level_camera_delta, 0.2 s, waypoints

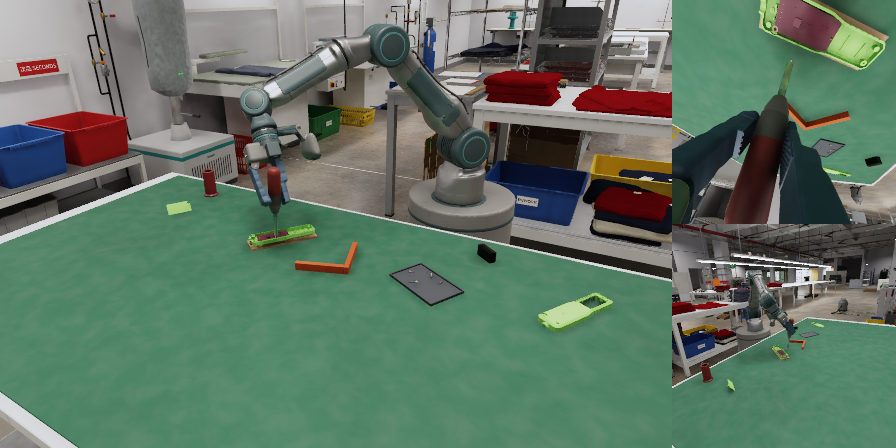R -143 437 1076, 26 82 -51, 89 -1 45, 32. Base. Camera 588, -1 43 90, 100 2 0

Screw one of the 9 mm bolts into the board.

R435500535486496494488 B500501500
